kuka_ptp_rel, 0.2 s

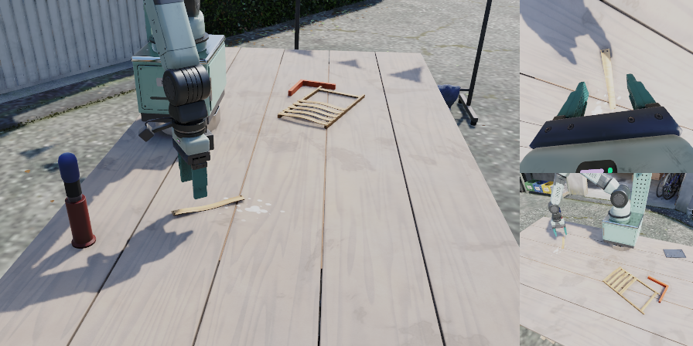R joints 85 53 16 105 -31 26 -81, 137 -482 72, -1 0 -100, -56 83 0, 70. Camera 402 -1425 634, -11 87 -48, 99 13 0

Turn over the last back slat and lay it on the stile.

PTP_REL {A1 -0.11, A2 -0.16, A3 -0.15, A4 0.04, A5 0.40, A6 0.03, A7 0.67}
GRIP(32.0)
